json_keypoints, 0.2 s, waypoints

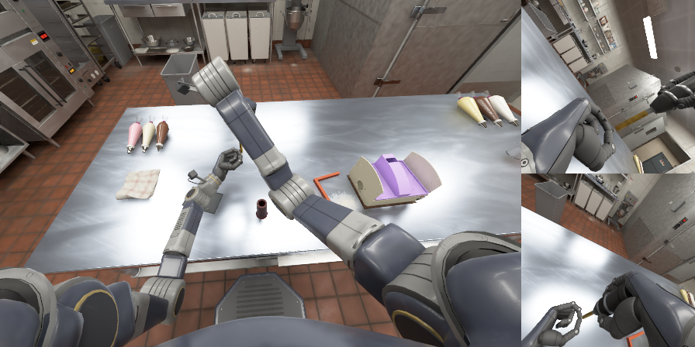R 570 33 309, 5 2 -100, 94 -34 4, 27, tips 15 27 123, 23 69 125, 6 69 124, -10 43 56, -22 41 51. L 575 28 171, 19 -96 21, -98 -19 -1, 0, tips 18 -39 106, 19 -52 108, 7 -45 64, -10 -42 57, -22 -41 52. Base. Camera 108 -4 675, 59 -4 -80, -7 -100 0
{"right": {"points": [563.8, 31.3, 429.2, 547.6, 41.2, 308.4, 591.9, 25.4, 310.3], "thumb": [15.3, 27.3, 123.4], "index": [22.9, 69.5, 125.3], "middle": [6.2, 69.2, 123.9], "ring": [-10.0, 42.9, 55.9], "little": [-21.7, 41.5, 51.1]}, "left": {"points": [552.8, 143.4, 145.3, 565.6, 26.4, 170.7, 585.2, 30.3, 170.9], "thumb": [17.8, -39.4, 106.3], "index": [19.1, -51.8, 107.7], "middle": [6.7, -44.9, 64.2], "ring": [-9.8, -41.8, 57.4], "little": [-21.5, -41.1, 52.1]}, "base": [0.0, 0.0, 0.000]}

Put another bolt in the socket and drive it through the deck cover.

{"right": {"points": [563.4, 31.5, 430.4, 554.4, 38.8, 309.9, 584.5, 28.1, 311.2], "thumb": [18.1, 55.3, 112.4], "index": [21.5, 54.9, 121.2], "middle": [6.6, 54.9, 118.6], "ring": [-10.1, 42.8, 55.7], "little": [-21.0, 40.7, 51.8]}, "left": {"thumb": [17.7, -42.6, 104.0], "index": [19.6, -48.4, 105.6], "ring": [-9.8, -41.9, 57.1], "little": [-21.3, -41.1, 52.1]}, "base": [0.0, -0.2, 0.000]}
